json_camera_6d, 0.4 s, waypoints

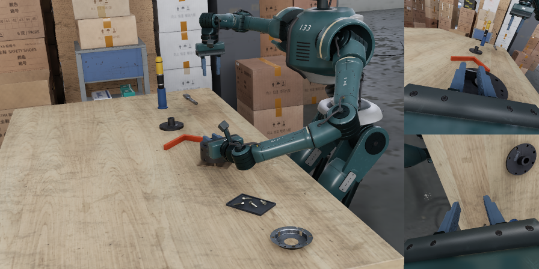R 38 -255 2141, 6 94 33, -97 13 -21, 46. L 27 12 1709, -46 -26 85, 89 -21 41, 23. Base. Camera 660, -6 -94 -32
{"right": {"position": [0.038, -0.255, 2.141], "rotation": [0.246, 0.304, -0.921, -0.968, 0.132, -0.215], "gripper": 0.046}, "left": {"position": [0.027, 0.012, 1.709], "rotation": [-0.074, -0.941, -0.331, 0.887, -0.214, 0.410], "gripper": 0.023}, "base": [0.000, 0.000, 0.000]}

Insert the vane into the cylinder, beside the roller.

{"right": {"position": [0.038, -0.255, 2.141], "rotation": [0.246, 0.304, -0.920, -0.968, 0.132, -0.215], "gripper": 0.046}, "left": {"position": [0.027, 0.017, 1.710], "rotation": [-0.074, -0.941, -0.331, 0.887, -0.214, 0.409], "gripper": 0.010}, "base": [0.000, 0.000, 0.000]}
